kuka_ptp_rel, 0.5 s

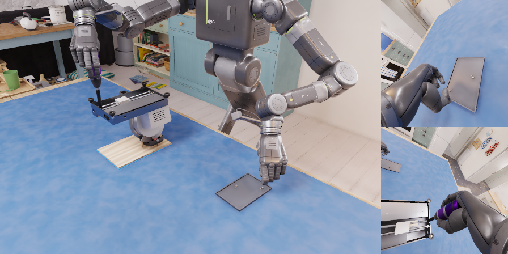R joints 74 6 -41 55 61 -79 -22, 628 -12 306, 1 3 -100, 57 82 3, 28, tips 17 27 125, 24 70 125, 6 69 125, -10 43 56, -22 42 51. L joints -7 51 -6 106 14 -68 65, 393 471 36, 3 3 -100, -76 -65 -4, 4, tips 18 -33 107, 18 -61 108, 7 -43 74, -10 -40 66, -21 -39 59. Torso joints 341. Base. Camera 1058 834 621, -62 -62 -49, -71 70 0

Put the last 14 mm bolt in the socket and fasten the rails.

R: PTP_REL {A1 -0.23, A2 -0.04, A3 -0.05, A4 -0.09, A5 -0.08, A6 0.24, A7 -0.12}
R: GRIP(13.1)
L: GRIP(3.8)
